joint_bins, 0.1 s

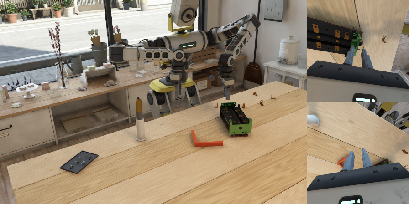R joints 109 60 -105 131 -82 86 -151, 329 -210 183, 0 0 -100, -65 76 0, 23. L joints 116 11 -126 101 -66 65 -39, 396 56 128, -4 12 -99, -91 40 9, 22. Torso joints 369. Base. Camera 1536 -977 760, -82 42 -40, 48 88 -5

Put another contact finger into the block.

128 128 128 128 128 128 128 53 136 136 128 149 125 123 142 51 128 128 128 128
